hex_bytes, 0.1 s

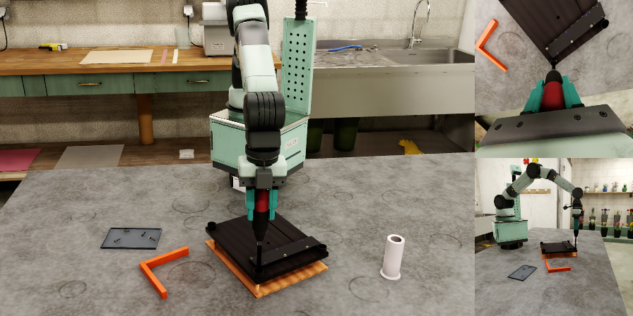R 49 496 839, -1 100 -1, 100 1 5, 34. Camera 712, 0 40 92, 100 0 0

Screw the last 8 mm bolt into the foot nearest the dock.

800800800800800800FFF
